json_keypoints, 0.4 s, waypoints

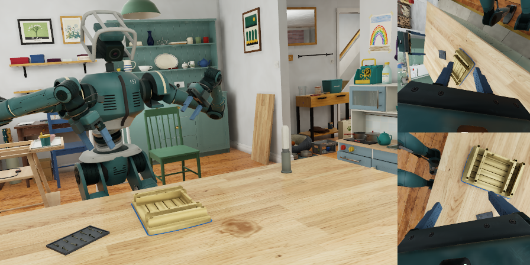R 439 -243 236, 0 41 -91, 96 26 11, 110. L 375 173 290, 0 -70 -71, 0 71 -70, 48. Base. Camera 1581 -668 447, -79 58 -16, 60 80 -8
{"right": {"points": [439.4, -292.2, 344.9, 377.0, -259.5, 228.2, 501.4, -226.4, 242.9]}, "left": {"points": [374.1, 257.3, 375.3, 374.7, 197.0, 266.1, 374.6, 148.8, 313.8]}, "base": [0.0, 0.0, 0.000]}

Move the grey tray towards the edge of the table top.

{"right": {"points": [523.4, -347.9, 272.5, 460.8, -346.1, 151.3, 585.3, -310.7, 156.8]}, "left": {"points": [374.3, 257.3, 375.2, 374.8, 197.1, 266.0, 374.7, 148.8, 313.7]}, "base": [0.0, 0.3, 0.000]}
